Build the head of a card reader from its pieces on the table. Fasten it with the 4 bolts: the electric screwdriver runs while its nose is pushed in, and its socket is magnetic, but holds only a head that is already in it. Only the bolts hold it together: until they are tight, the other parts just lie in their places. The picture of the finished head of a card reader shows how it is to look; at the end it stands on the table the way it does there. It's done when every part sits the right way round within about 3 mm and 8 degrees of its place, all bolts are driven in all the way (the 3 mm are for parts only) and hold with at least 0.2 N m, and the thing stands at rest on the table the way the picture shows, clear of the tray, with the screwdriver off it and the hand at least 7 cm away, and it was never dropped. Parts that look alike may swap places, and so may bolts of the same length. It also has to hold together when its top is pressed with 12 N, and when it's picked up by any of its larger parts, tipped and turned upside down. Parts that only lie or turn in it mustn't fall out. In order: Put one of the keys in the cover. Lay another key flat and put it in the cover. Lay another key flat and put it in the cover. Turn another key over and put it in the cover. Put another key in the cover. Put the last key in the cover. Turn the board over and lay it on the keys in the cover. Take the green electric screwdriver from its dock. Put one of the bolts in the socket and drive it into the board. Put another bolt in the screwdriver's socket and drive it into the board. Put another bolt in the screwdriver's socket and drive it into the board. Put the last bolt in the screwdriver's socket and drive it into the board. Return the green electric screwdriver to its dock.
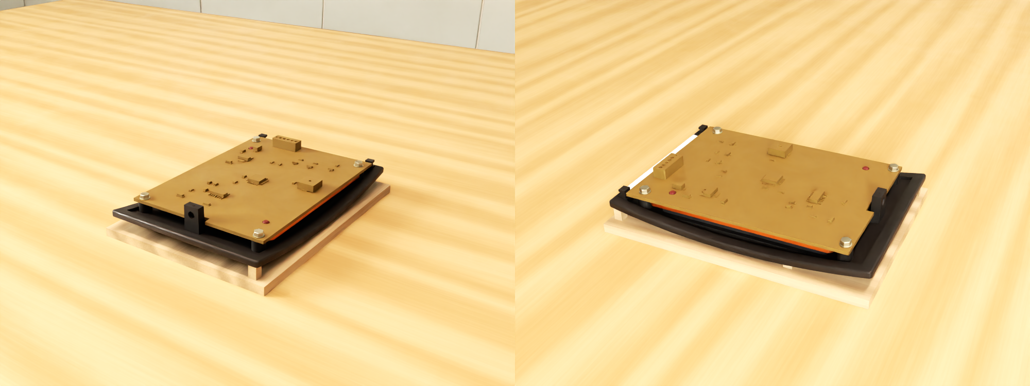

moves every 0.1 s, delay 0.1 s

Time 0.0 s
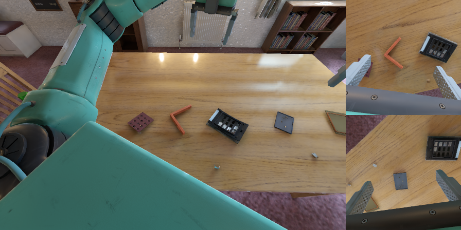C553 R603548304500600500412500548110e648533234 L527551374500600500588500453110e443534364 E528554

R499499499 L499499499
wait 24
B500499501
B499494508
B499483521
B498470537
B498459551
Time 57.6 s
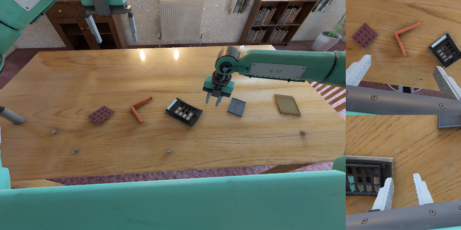C553 R547614351500600500594500466035e630545310 L449552369500600500600500506110e382534316 E497554

R550501485500491499500
R549498485500492499504
R549497484500492500500
R550496484500492500497
R551497485500492499500
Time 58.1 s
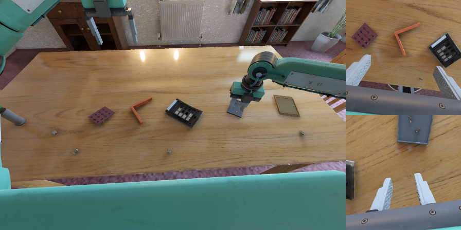C553 R574613343500600501598500481038e647547287 L448552369500600500600500506110e381534316 E497554

R551498486500491499500
R551498488500491500500
R550498488500492500500
R549498488500492500500
R549500487500491499500
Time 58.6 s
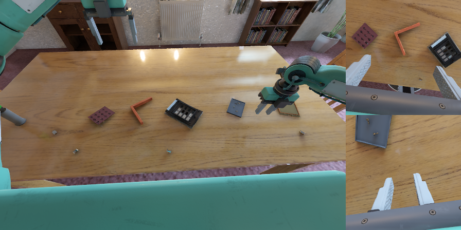C553 R601613337500600501600500497036e656549262 L448552369500600500600500506110e381534316 E497554

R549502487500491499500
R551504486500492499500
R552504486500492500500
R552506487500492500500
R551508488500492500500e501505474
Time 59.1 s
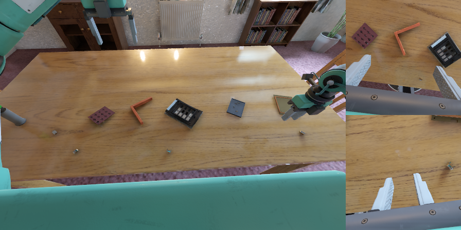C553 R628615331500600500599500512036e659551243 L448552369500600500600500506110e381534316 E497554

R548510488500492499500
R546510487500492499500
R539508488501493499500
R530508489501495500500e499503489
R518506493500496500500
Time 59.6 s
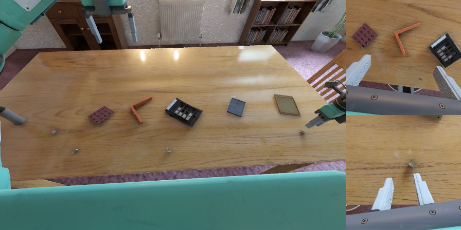C553 R650619325500600501597500525036e658550233 L448550369500600500600500506110e382534316 E497554

R509504496
hold
R500500499
hold
hold
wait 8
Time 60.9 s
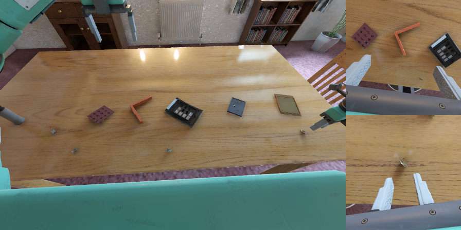C553 R653620324500600500596500527036e658550232 L448550369500600500600500506110e382533316 E497554

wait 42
R499499499500502500500
R499500500500505500500
R499501501499511500500
R499504501498520499500
R500507502498528499500
R501509504497536500500
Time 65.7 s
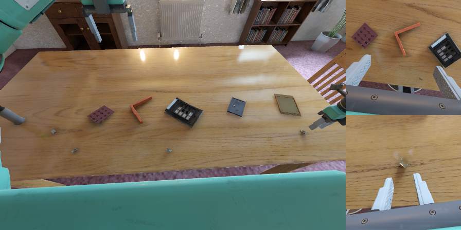C553 R653622325500600498600500505036e659550235 L448550369500600500600500506110e382533316 E497554

R501510505497540501500
R501511505497541501500
R501511503497537501500
R500509503498530501500
R500507502499521500500
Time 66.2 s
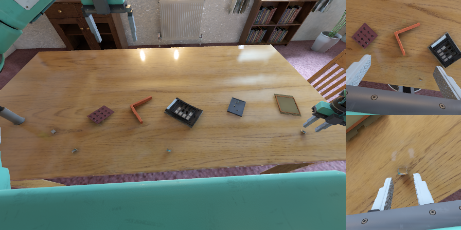C553 R654628327496600494580500440036e659550241 L448550369500600500600500506110e382533316 E497554

R500505501499512500500
R499503499499506500500
R499501499500502500500
hold
hold
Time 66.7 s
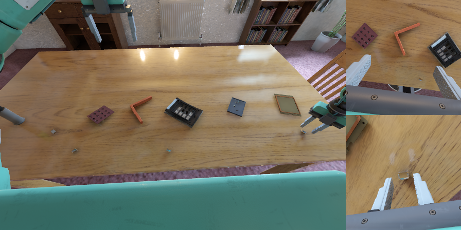C553 R654631328494600494569499428036e659550242 L448550369500600500600500506110e382533316 E497554

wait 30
R499500499
R499502499500500500503
R499504498
R499507498500500500497
R499509499
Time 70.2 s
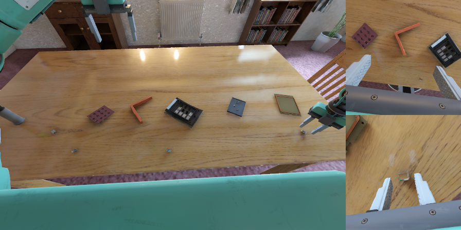C553 R654632328494600494570499428039e659550242 L448550369500600500600500506110e382533316 E497554

R500509499
R500507499501501500500
R500504500
R500501500
hold
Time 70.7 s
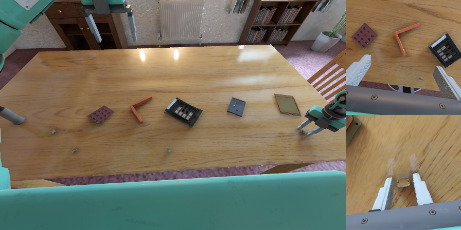C553 R654637328494600494569500428034e659550243 L448550369500600500600500506110e382533316 E497554

R499499499500500500496
hold
R499499499500500500496
hold
R500498500500500500496
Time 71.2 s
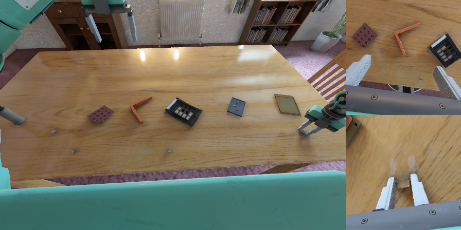C553 R654637328494600494569500428026e659550243 L448550369500600500600500506110e382533316 E497554

hold
R499498499500500499496
hold
R499499499500500500496
hold
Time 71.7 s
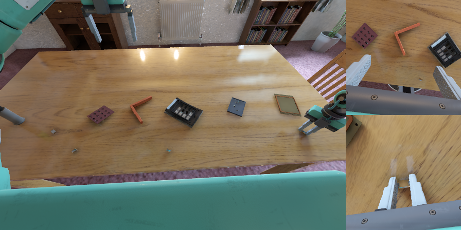C553 R654637328495600494569499428021e659550243 L448550369500600500600500506110e382533316 E497554

hold
R499499499500500500505
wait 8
R500496499
R500493499
R498488500502498499500
R495484502503495497500
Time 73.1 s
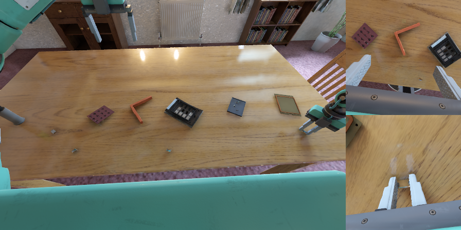C553 R654635328494600494569500428021e659550242 L448550369500600500600500506110e382533316 E497554

R491481504506490495500
R486481505509485493500e500502488
R481484508513478491500
R476489512517473490500
R472493514520470491500
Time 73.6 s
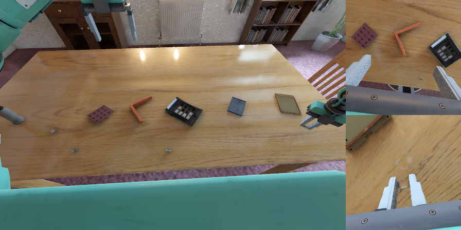C553 R648626332506599511587500450021e659549235 L448549369500600500600500506110e382533316 E497554

R470496513522469493500e499501480
R467496514523469496500
R466495515524469498500
R467496514524469501500
R468499511523468503500e499500489
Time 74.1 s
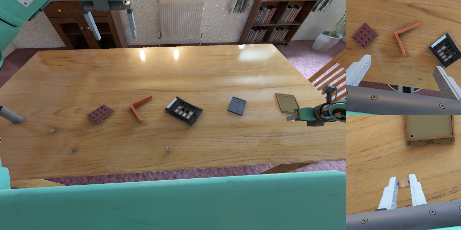C553 R631623340497586551600500505021e658547226 L448548369500600500600500506110e382532316 E497554

R473501509520473505500
R478501508516479505500
R481503506513483505500e501508506
R483504506511484505500 Le500498500
R483506505511484506500e500521507
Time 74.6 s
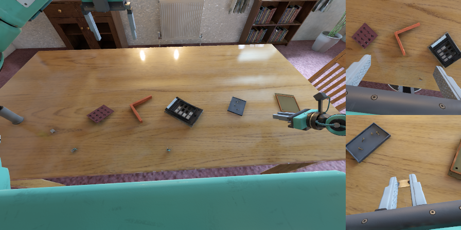C553 R619624344465566567589501546021e658550226 L448548369500600500600500506110e382532316 E497554

R483508504511484506500 Le500498501
R486510503508488505500e500520509
R491508503505492502500
R495510500503496501500
R497506499e500499507
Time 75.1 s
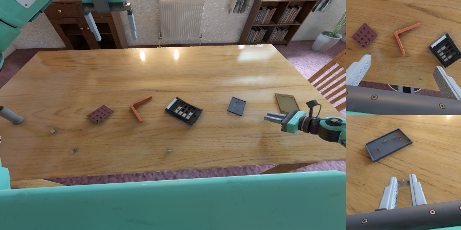C553 R612630346446553565577500564021e658559229 L448549369500600500600500506110e382532316 E497554

R499503498500500500500
hold
hold
hold
hold
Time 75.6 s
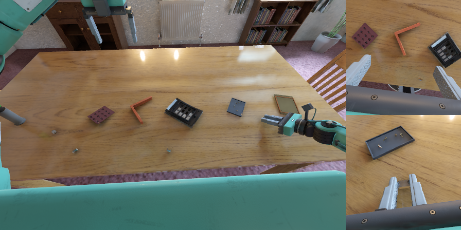C553 R612634346445552565577500564021e658560230 L448551369500600500600500506110e382534316 E497554

hold
R499499499
R499501499
R499502498
R499502498e501497505
R499502499
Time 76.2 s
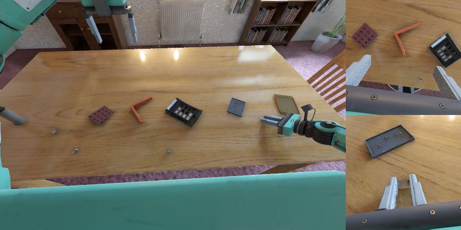C553 R612635346445552565577500564021e658560231 L448551369500600500600500506110e382534316 E497554

R499502500
R499502500e501496507
R499502499
R499498499e500501501
hold
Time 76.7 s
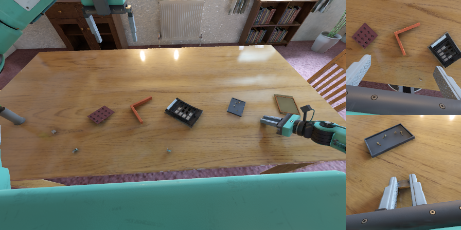C553 R612636346445552566577500564021e658559232 L448550369500600500600500506110e382533316 E497554

hold
hold
hold
hold
R500499499500500500515
R500499499500500500513
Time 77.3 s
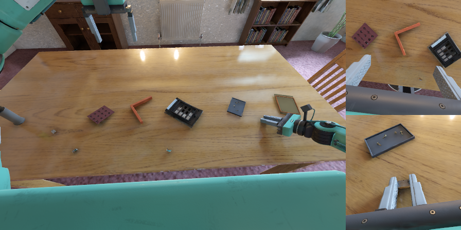C553 R611636346445552565577500564023e658559232 L448550369500600500600500506110e382533316 E497554

hold
hold
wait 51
R500497499499500498500
R499495499497500497500
R498493498494498494500
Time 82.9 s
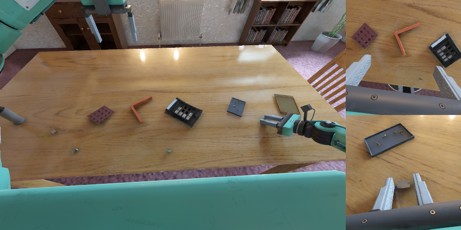C553 R612635346446554565577499564034e658557233 L448550369500600500600500506110e382533316 E497554

R498491498491496491500
R498490499488491488500
R499491500487486486503
R500494500488479485500
R500496498489472484496
